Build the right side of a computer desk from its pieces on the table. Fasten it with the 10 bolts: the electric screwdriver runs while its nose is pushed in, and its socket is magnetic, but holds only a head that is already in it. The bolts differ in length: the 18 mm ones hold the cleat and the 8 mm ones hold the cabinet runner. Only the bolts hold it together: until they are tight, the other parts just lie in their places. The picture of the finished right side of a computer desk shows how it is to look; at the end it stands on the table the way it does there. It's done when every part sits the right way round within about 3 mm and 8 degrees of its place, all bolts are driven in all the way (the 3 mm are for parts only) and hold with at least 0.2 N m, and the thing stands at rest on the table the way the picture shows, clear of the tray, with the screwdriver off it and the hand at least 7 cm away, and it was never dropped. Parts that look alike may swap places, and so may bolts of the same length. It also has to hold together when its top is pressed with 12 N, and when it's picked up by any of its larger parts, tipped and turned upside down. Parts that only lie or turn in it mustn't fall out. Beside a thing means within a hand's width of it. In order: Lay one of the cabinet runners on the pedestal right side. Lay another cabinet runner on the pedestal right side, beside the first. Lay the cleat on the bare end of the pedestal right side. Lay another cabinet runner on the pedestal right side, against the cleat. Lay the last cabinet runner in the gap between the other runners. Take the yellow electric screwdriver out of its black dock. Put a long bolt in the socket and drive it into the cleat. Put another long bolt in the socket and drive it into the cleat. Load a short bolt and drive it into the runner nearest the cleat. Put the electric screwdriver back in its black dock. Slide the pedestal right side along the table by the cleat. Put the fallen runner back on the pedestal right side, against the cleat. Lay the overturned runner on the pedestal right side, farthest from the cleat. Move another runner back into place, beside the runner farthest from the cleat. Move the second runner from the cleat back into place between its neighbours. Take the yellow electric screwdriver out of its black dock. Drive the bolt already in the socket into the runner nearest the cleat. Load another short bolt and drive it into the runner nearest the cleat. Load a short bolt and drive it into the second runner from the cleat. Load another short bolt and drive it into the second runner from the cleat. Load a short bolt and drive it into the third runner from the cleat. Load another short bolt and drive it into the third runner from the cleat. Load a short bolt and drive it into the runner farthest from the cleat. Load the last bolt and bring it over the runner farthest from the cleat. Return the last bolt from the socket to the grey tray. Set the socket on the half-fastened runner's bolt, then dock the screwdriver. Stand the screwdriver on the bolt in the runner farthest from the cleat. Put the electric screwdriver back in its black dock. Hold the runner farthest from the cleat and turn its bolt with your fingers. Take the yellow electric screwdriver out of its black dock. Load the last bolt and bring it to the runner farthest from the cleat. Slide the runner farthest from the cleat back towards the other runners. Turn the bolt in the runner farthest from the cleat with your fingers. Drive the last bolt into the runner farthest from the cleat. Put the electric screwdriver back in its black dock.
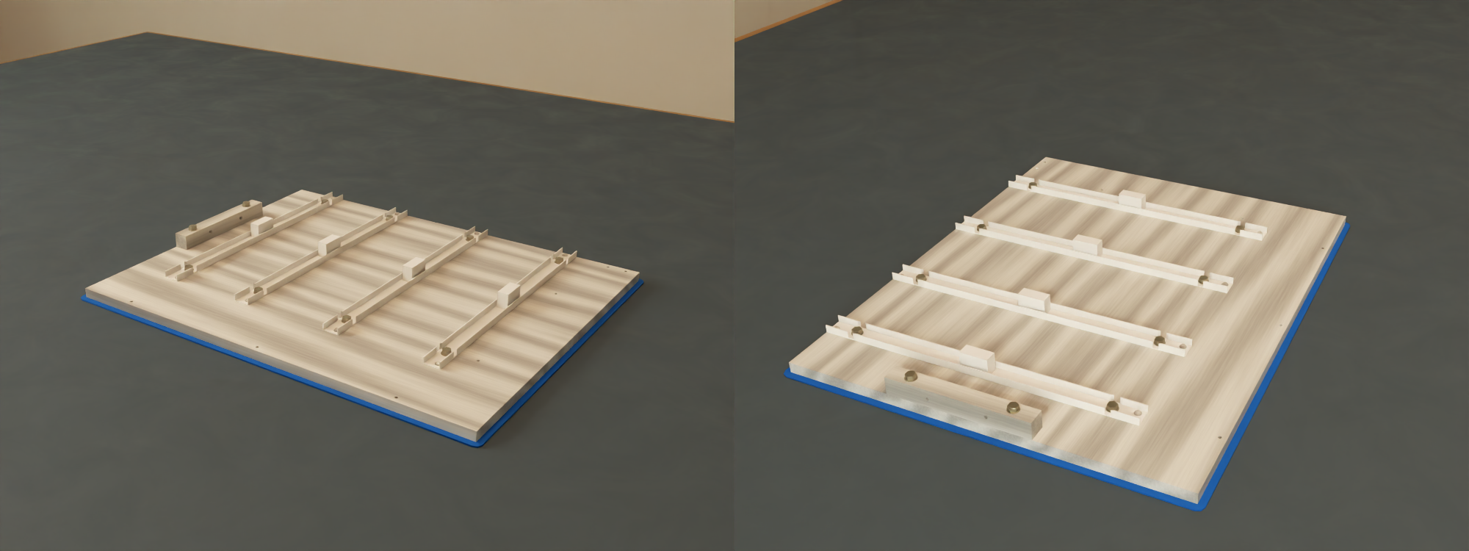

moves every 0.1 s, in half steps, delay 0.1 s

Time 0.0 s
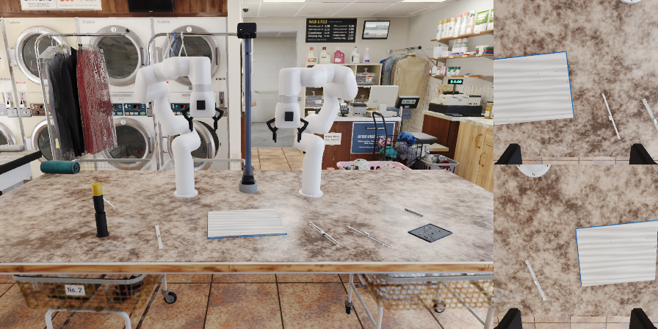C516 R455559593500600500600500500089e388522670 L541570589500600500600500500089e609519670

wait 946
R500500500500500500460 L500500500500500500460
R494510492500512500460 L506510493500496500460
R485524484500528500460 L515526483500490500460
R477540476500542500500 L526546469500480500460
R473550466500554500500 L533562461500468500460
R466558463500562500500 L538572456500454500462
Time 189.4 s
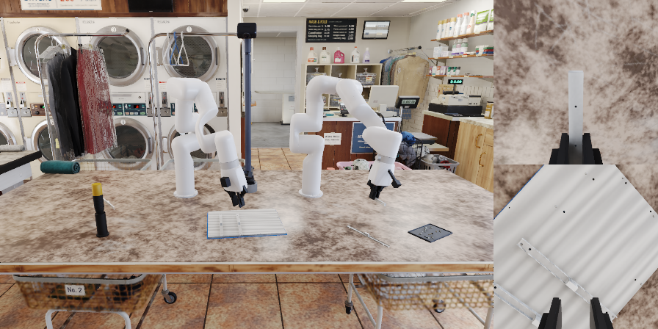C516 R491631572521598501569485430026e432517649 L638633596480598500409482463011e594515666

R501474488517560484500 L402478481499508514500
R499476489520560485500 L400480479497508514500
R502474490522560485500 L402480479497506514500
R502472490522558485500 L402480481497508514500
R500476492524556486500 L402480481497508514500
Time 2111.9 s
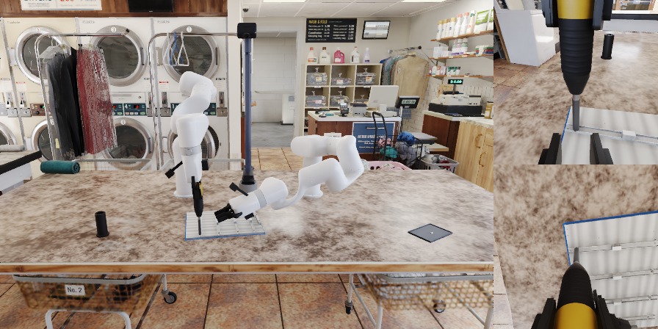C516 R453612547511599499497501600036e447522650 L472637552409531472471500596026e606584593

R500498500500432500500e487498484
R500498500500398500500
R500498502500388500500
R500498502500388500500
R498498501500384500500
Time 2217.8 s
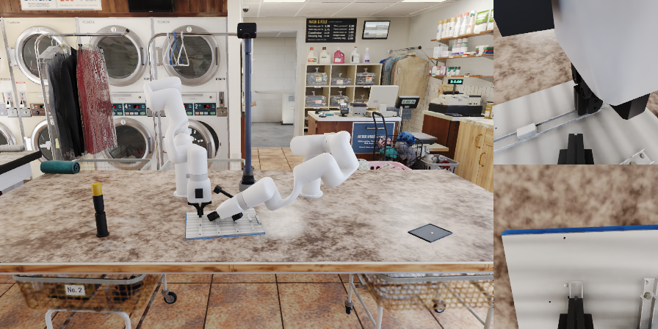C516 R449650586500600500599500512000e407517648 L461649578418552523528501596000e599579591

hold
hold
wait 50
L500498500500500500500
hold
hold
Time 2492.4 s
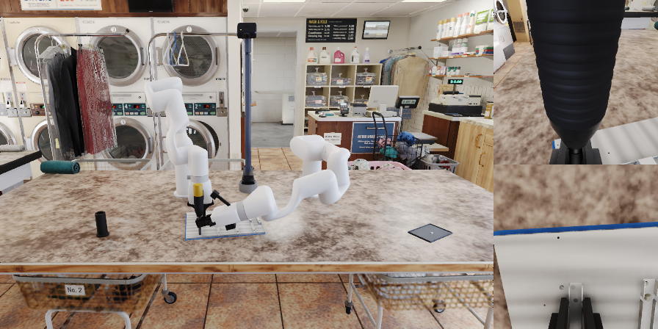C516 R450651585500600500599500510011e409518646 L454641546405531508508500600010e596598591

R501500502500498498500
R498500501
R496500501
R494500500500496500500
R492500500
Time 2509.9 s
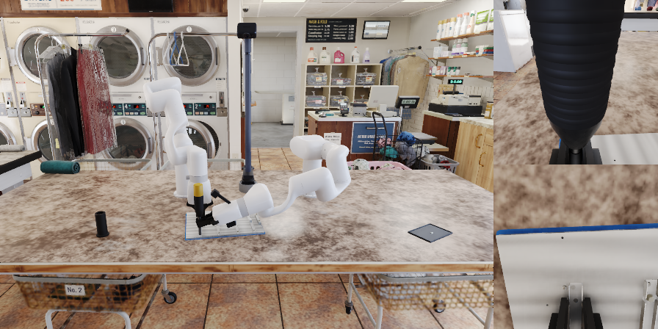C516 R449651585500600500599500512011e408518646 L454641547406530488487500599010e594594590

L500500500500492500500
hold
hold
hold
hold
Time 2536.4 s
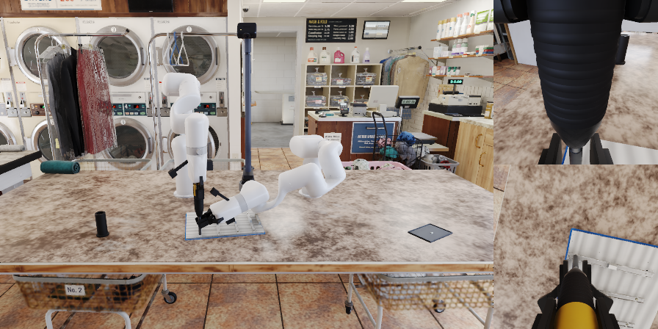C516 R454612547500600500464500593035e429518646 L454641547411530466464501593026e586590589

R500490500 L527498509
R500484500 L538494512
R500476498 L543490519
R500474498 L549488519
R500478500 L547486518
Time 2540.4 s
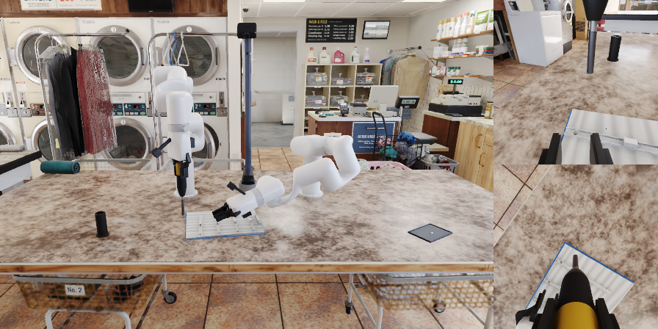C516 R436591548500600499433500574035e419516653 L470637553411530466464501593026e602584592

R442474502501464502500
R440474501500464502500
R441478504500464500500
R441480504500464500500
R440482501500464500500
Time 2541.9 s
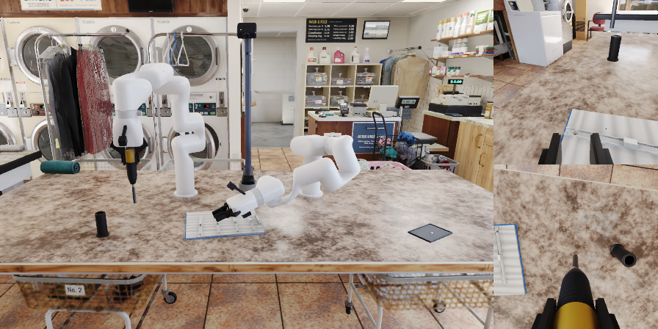C516 R391580550499600500401499485035e414516654 L470637553411531466464501593026e602584592

R439502503500464500500
R442502502500462500500
R437506505501464502500
R439506503500464502500
R441510504500464500500e514506470
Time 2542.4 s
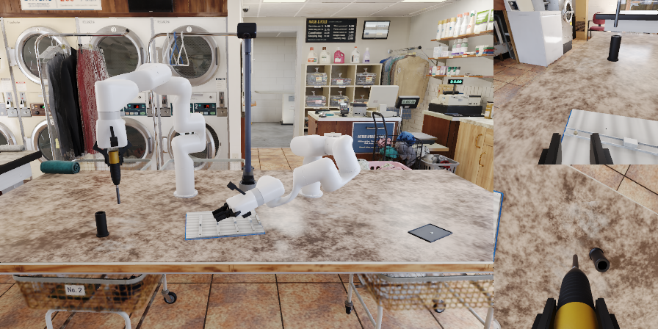C516 R374581551499600500411499454035e415516649 L470637553411531466464501593026e602584592

R439514503500464500500
R444514500500464500500
R448512501500468502500
R460512502500476500500
R477504500500486500500
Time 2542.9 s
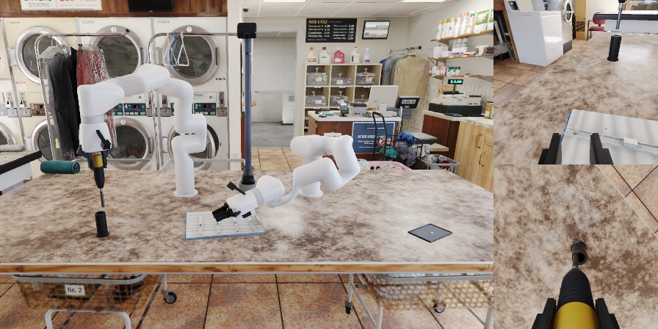C516 R359585551499600500432499427035e418518641 L470637553411531466464501593026e602584592

hold
hold
hold
hold
R500498500
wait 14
R500510500
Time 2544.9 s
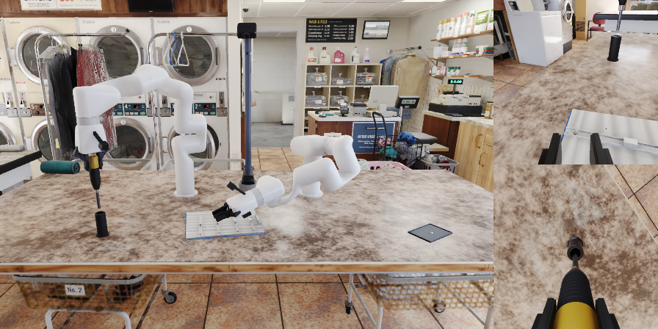C516 R356586551499600500436499423035e418519639 L470637553411531466464501593026e602584592

R500528500
R502550500
R500562500
R498570501
R498572501
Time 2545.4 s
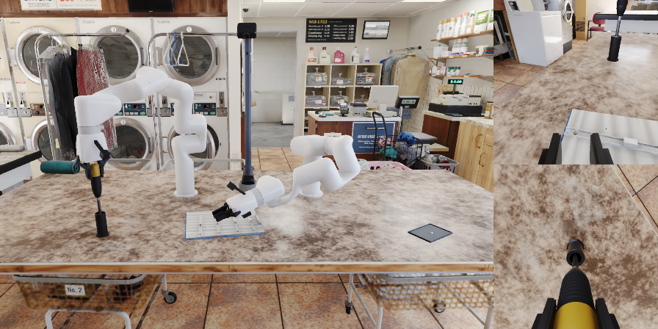C516 R356596551499600500436500423035e418520637 L470637553411531466464501593026e602584592

R500560500
R502546500
R500528500
R498520500
R500512498
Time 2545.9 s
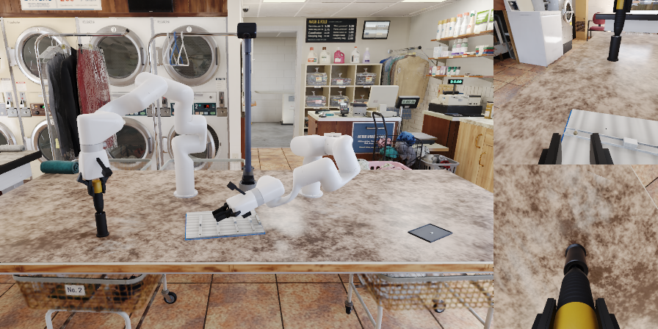C516 R356611551499600500436499423035e419521633 L470637553411531466464501593026e602584592

hold
hold
hold
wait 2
R498498501501500502500
hold
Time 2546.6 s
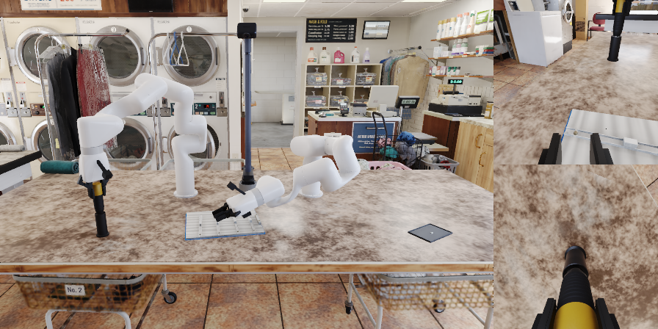C516 R356613551500600499436499423035e419522633 L470637553411531466464501593026e602584592

R498500501501500502525
hold
hold
hold
hold
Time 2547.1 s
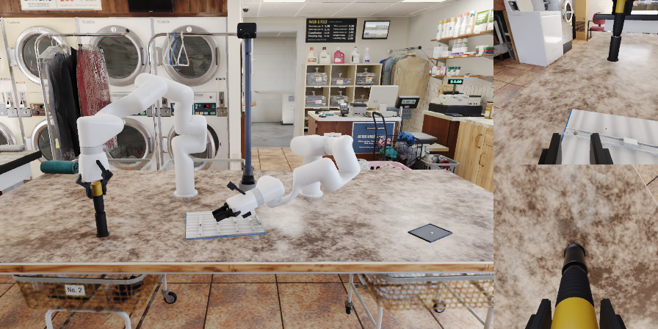C516 R355612552499600500436499423049e419522633 L470637553411531466464501593026e602584592

hold
hold
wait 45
L500500500500500500474
R500488500e504500501 L505506503502504490500
R500468500500500500494 L513516507506512475500
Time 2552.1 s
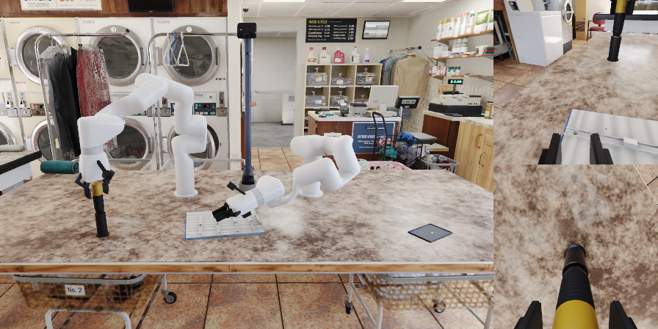C516 R356613551498600500436499423060e419522633 L470637553411531466464501593026e602584592

R502442499 L520520511509518465500
R504422501500502500466 L525528515512522460500
R527420499500506498500 L522526512511522464500
R557432502500512498500 L517518506509518471500
R580454502500516500500 L511512505507510481500
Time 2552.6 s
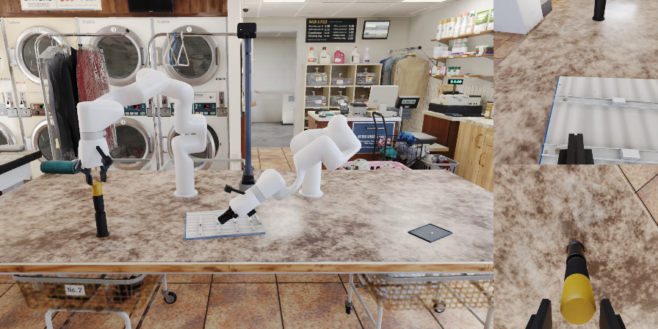C516 R358597551499600499435499424039e418519639 L475643556420557483480502598000e597560596

R584472503502518500500
R575484505502518499500 L502500500
R564490502500514498500
R553496503500512500500
R564502502500512500500
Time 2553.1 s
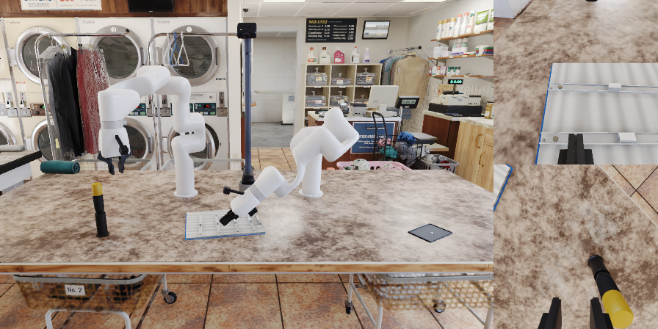C516 R377589552499600500424499435026e414516653 L476644556424564488484500599000e594554599

R576508503500516500500
R584516503500520498500
R595526501500520498500
R594536503500520500500
R590542504500520500500
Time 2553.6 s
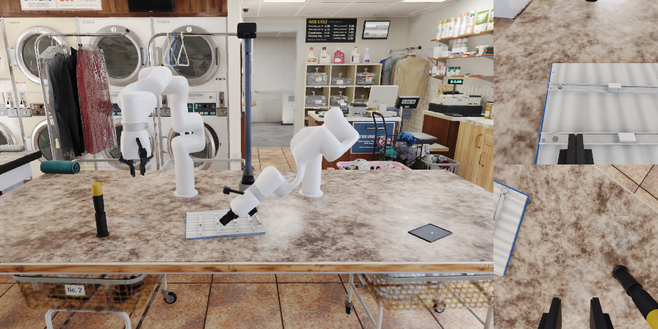C516 R399593553499600500414500448026e411515658 L476644556424564488484500599000e594554599

R585548505500520498500
R583556505500520498500
R582560502498518500500
R578566503498516500500
R573570504500516500500
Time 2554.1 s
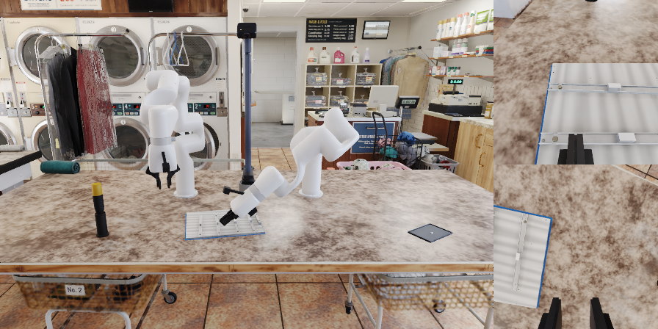C516 R422606553500600500406500465026e415515656 L476644556424564488484500599000e594554599

R569570503500516500500
R570572501498514500500
R562574501498514500500
R559580503499514498500e554514464
R553574503499512498500
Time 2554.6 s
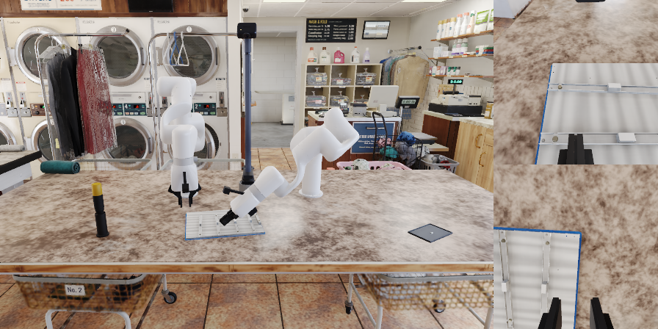C516 R441626554499600500402499480026e425517647 L476644556424564488484500599000e594554599

R539562500498510500500
R533548498498508500500
R525534500
R511516499498502500500
R506508500
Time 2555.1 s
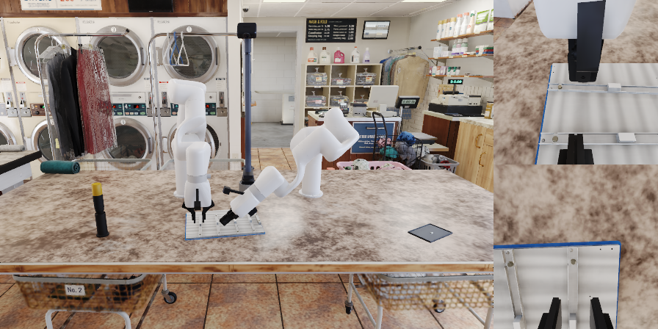C516 R452641555500600500401500488026e437521640 L476644556424564488484500599000e594554599

hold
hold
hold
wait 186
R500504500 L500502500
R500516500 L500514500
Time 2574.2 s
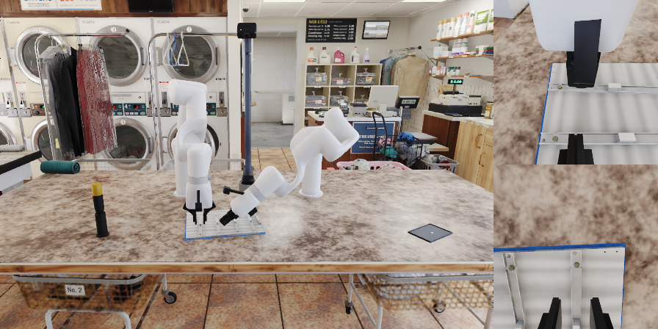C516 R453642554500600500401500488026e437521640 L476644556424564488484500599000e594554599

R500528500 L500524502
R500534502 L500524502
R498532500 L498514500
R500526500 L500512498
R502514500 L502508499
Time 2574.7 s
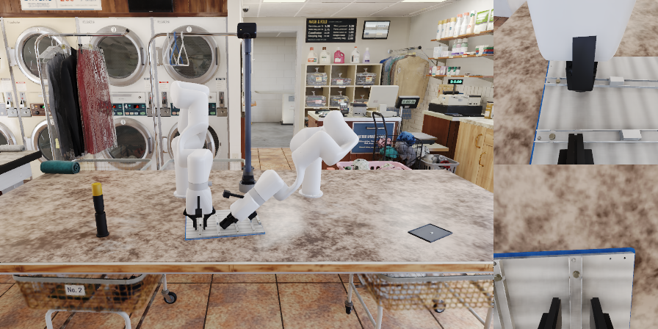C516 R453649555500600500401500489026e441524636 L476649557424564488484500599000e594557597

R499504498 L502504499
hold
hold
R500500500500500500490
R500500500500500500490
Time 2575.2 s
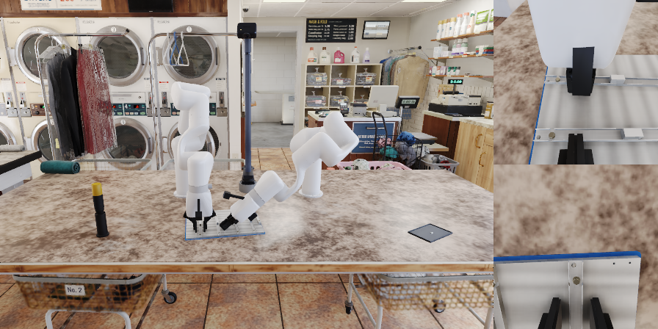C516 R453651554500600500401500489026e441524635 L476649557424564488484500599000e594558597

R500500500500500500474
hold
hold
hold
hold
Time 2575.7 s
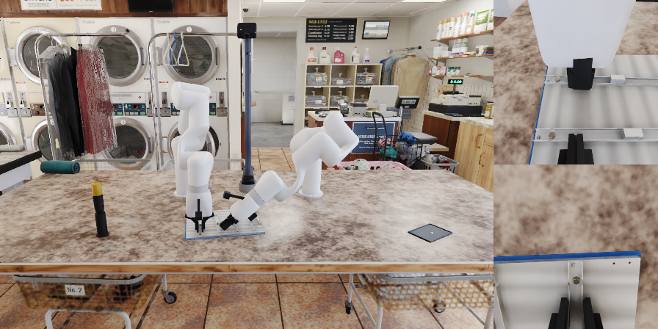C516 R453651554500600500401500488011e441524635 L476649557424564488484500599000e594558597

hold
hold
hold
hold
hold
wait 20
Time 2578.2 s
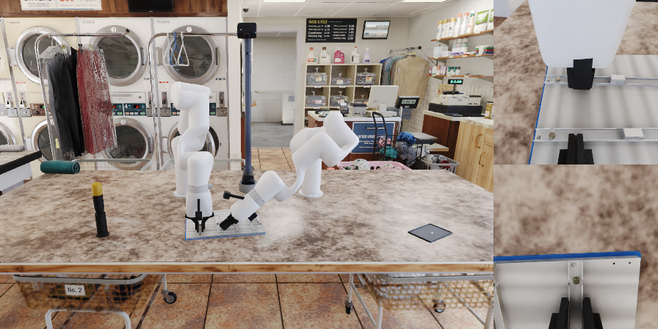C516 R453651554500600500401500488011e441524635 L476649557424564488484500599000e594558597

hold
hold
hold
hold
hold
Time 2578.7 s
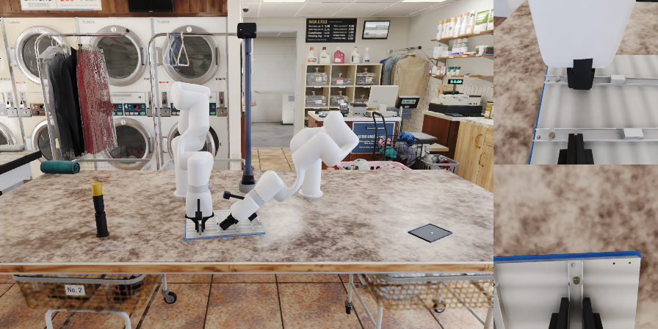C516 R453651554500600500401500488011e441524635 L476649557424564488484500599000e594558597

hold
hold
hold
hold
hold
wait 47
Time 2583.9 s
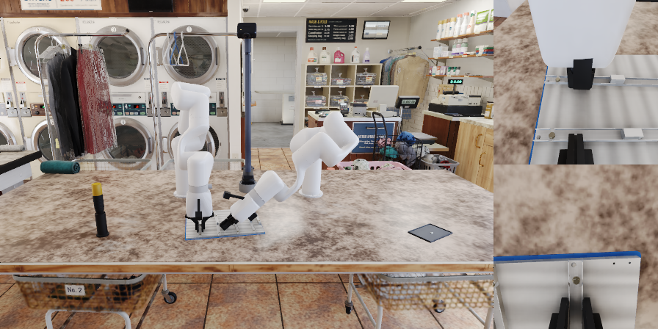C516 R453651554500600500401500488011e441524635 L476649557424564488484500599000e594558597

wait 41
L502506499
hold
hold
L502508499
hold
hold
L502510499500500498500
hold
